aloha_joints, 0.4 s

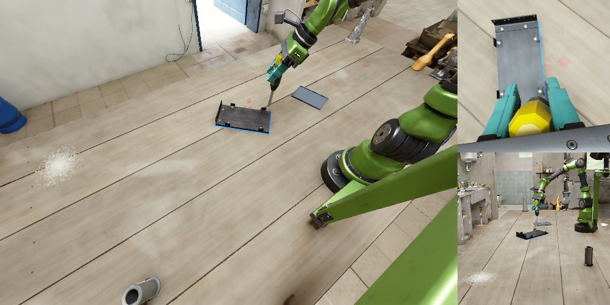R joints 62 9 61 118 8 49 101, 395 52 187, 30 37 -88, 77 -64 0, 36. Camera 37 463 531, 43 -28 -85, -55 -84 0
[1.080, 0.165, 1.073, 2.055, 0.146, 0.848, 1.766, 0.38]

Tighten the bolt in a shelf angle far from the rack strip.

[1.051, 0.172, 1.052, 2.053, 0.140, 0.840, 1.779, 0.28]
